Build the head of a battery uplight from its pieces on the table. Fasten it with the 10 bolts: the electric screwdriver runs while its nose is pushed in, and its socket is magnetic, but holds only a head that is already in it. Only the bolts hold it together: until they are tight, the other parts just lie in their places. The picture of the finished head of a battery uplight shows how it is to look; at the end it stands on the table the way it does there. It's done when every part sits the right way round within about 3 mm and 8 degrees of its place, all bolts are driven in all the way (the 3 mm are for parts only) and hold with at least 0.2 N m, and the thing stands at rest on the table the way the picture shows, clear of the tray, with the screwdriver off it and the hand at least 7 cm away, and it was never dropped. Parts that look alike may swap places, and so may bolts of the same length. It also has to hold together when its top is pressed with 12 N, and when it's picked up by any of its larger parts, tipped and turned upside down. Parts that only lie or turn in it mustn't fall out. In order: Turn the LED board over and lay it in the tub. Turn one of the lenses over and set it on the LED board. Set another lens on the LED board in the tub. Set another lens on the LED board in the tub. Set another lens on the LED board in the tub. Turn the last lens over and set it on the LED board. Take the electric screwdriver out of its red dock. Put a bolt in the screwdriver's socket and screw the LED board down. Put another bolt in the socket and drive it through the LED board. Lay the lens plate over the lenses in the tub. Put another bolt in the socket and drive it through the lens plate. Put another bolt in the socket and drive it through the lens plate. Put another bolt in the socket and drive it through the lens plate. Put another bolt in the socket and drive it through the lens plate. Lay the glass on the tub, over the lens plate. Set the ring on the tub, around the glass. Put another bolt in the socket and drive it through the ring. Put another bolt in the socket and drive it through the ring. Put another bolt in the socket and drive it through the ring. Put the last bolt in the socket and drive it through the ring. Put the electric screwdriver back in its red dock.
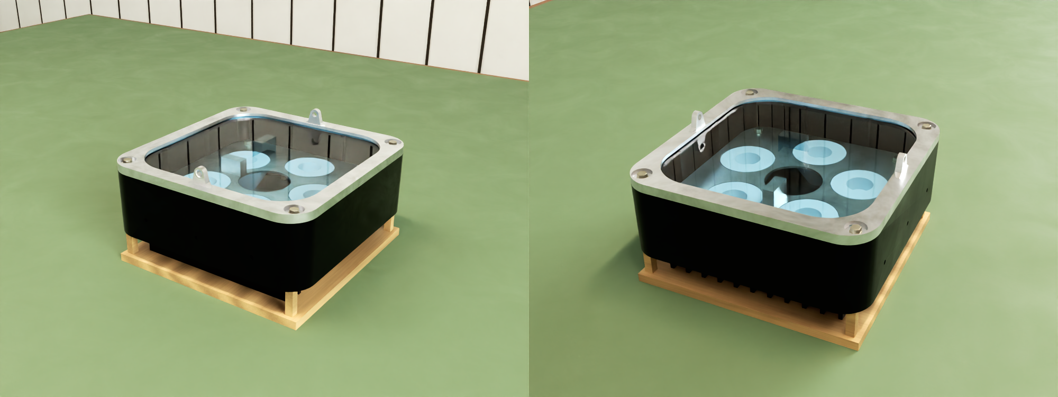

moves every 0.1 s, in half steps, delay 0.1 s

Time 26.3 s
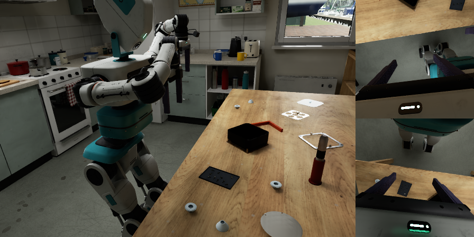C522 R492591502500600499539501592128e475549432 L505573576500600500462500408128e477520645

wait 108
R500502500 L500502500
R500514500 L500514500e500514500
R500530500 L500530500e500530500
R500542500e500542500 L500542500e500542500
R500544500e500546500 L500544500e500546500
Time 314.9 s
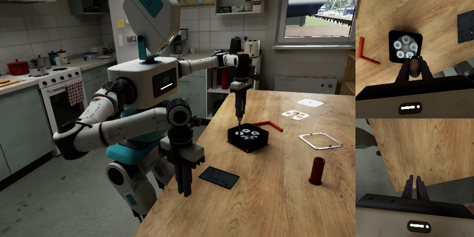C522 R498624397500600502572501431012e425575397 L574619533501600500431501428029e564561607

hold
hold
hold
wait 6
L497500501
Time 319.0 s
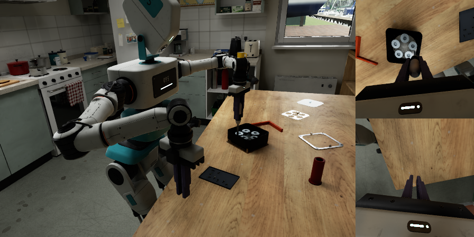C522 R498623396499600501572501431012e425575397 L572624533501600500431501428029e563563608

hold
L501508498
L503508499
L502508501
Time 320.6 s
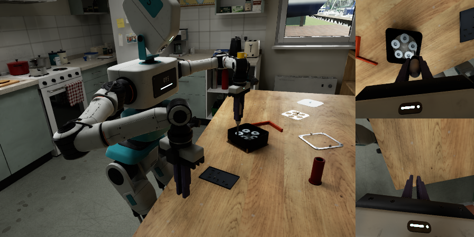C522 R498623396499600501572501431012e425575397 L572624533501600500431501428029e563564608

hold
hold
hold
L499510502
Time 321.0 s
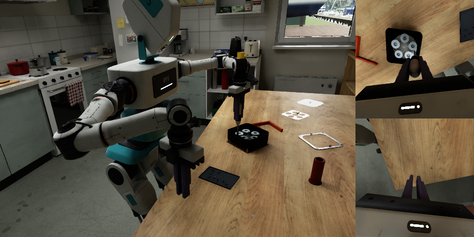C522 R498623396499600501572501431012e425575397 L572624533501600500431501428029e563564608

hold
L501510503
hold
hold
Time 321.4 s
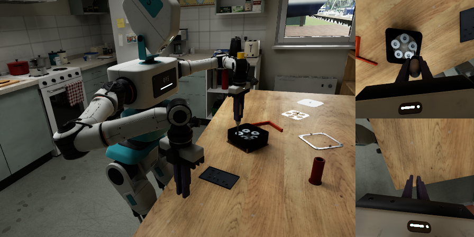C522 R498623396499600501572501431012e425575397 L572625534501600500431500428029e563564609

L499508502
hold
hold
hold
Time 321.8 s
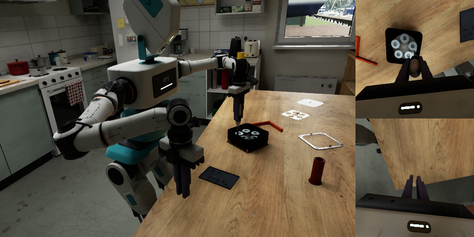C522 R498624396499600501572501431012e425575397 L572625534501600500431501428029e563564609

hold
hold
hold
L499510502
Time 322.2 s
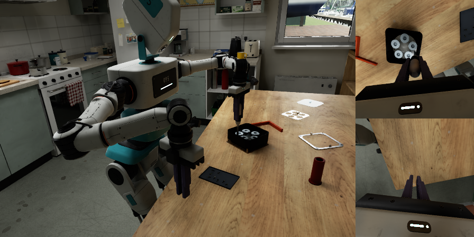C522 R498624396499600501572501431012e425575397 L572625534501600500431501428029e563564609

L500510500
hold
hold
hold
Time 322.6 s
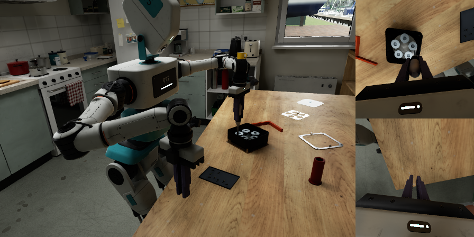C522 R498623396499600501572501431012e425575397 L572625534501600500431501428029e563564608

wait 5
L499506502
L499504502
L500500500
L500496500
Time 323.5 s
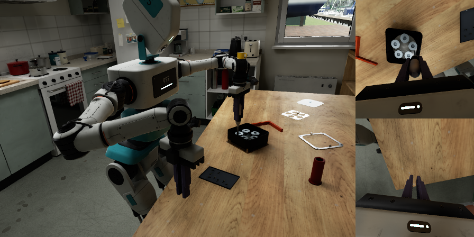C522 R498624396499600501572501431012e425575397 L572624534501600500431501428029e563564608

L499484502
L499466502
L499446502
L502434501e500468496
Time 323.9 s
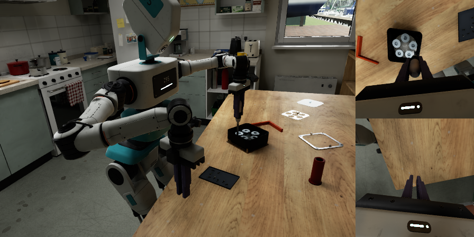C522 R498623396499600501572501431012e425575397 L572618534501600500431501428029e563562608

L510432515
L517436532
L527454555
L543468573
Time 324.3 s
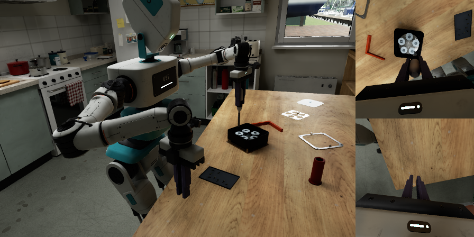C522 R498624396499600501572502431012e424574397 L576605541501600500431501428029e561557612

L549480586
L549488590
L544492583
L541494572
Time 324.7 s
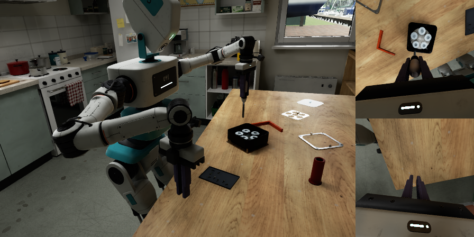C522 R498623396499600501572501431012e424574397 L586602560501600499431500428029e555559624

L530494555
L519496537
L510496519
hold
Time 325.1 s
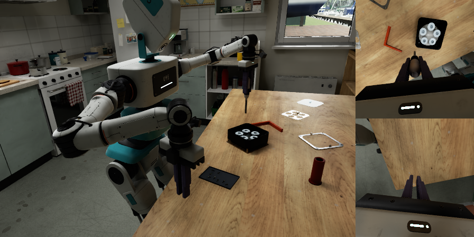C522 R498623396499600501572501431012e424574397 L591601569501600500431500428029e552560628

hold
hold
hold
hold
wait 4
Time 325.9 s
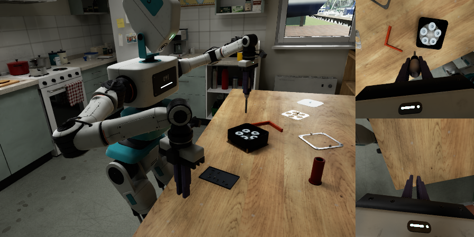C522 R498624396499600501572501431012e424574397 L591601568501600500431501428029e552560628

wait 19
B500500501
R504500502 L500498504500498500500 B500500505
R512500504500498500500 L498498512 B500500511
R519500508500496500500 L494498520500496500500 B500500518
R524500511499494502500 L491500525500494500500 B500500525
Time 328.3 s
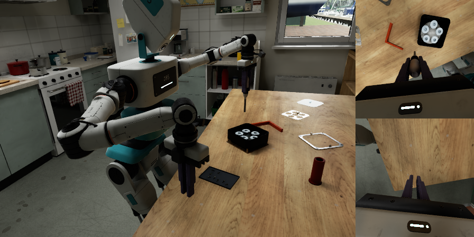C522 R505624399499600501575502434012e431575396 L589601575501600500435501424029e547560633

R526500512499494502500 L492500527500494500500 B500500531
R526500512500494500500 L490498527500494500500 B500500536
R524500511 L489498524 B500500542
R521500511498496499500 L489498524500496500500 B500500547
